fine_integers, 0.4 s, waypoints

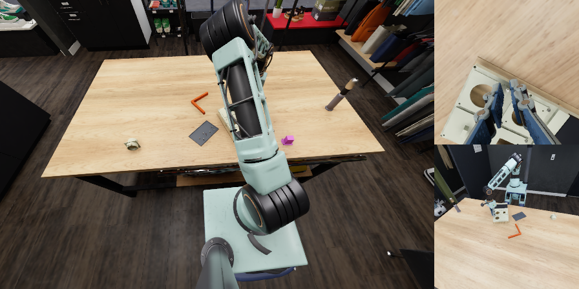R 577 -105 839, 0 0 -100, -44 -90 0, 14. Base. Camera -14 129 1430, 50 -5 -87, -9 -100 0
57655,-10486,83890,-30568,7147,57,1393,0,0,0

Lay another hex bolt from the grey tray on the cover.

57663,-10501,84538,-31374,-1193,60,2058,0,19,0
